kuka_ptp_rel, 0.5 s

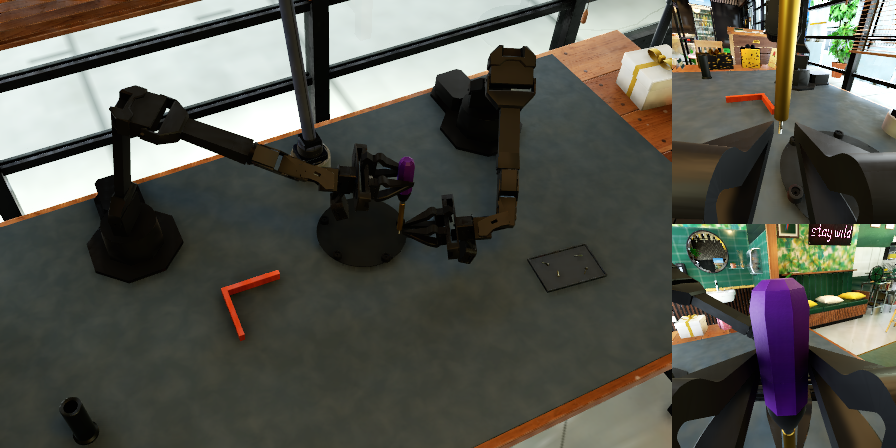R joints 54 12 96 129 16 48, 381 43 290, 40 91 -13, 92 -40 1, 30. L joints 29 36 87 84 82 58, 386 56 137, -43 -89 -17, -90 44 0, 16. Camera 1222 -504 1310, -59 28 -76, 43 90 0

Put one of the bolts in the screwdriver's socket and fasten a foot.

R: PTP_REL {A1 2.09, A2 1.21, A3 0.83, A4 4.46, A5 2.90, A6 -5.06}
R: GRIP(19.6)
L: PTP_REL {A1 -8.79, A2 -5.36, A3 -0.37, A4 -16.39, A5 -0.12, A6 20.43}
